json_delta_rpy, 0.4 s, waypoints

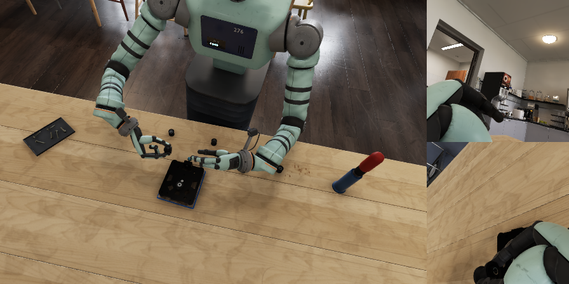R 519 -52 919, -29 95 -9, 74 16 -65, 5, tips 14 26 105, 14 49 106, 6 38 53. L 529 51 970, -1 -98 -20, -82 12 -56, 21, tips 12 -16 104, 13 -63 105, 5 -36 62. Base. Camera 846 158 1554, -53 -12 -84, -32 94 7

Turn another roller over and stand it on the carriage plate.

{"right": {"position": {"x": 4.1, "y": 25.8, "z": 22.4}, "rotation": {"roll": 8.5, "pitch": 10.5, "yaw": -7.5}, "grip": 0.00, "thumb": {"thumb_x": 1.0, "thumb_y": 8.9, "thumb_z": -2.2}, "index": {"index_x": 1.0, "index_y": -8.8, "index_z": -2.7}, "middle": {"middle_x": 0.0, "middle_y": 0.0, "middle_z": -0.1}}, "left": {"position": {"x": 0.0, "y": -0.3, "z": 0.2}, "rotation": {"roll": 0.1, "pitch": 0.0, "yaw": 0.0}, "thumb": {"thumb_x": 0.1, "thumb_y": 0.2, "thumb_z": 0.0}, "index": {"index_x": 0.0, "index_y": -0.3, "index_z": -0.7}, "middle": {"middle_x": -0.1, "middle_y": -0.5, "middle_z": 0.2}}, "base": {"forward": 0.0, "left": -0.2, "turn_left": 0.0}}
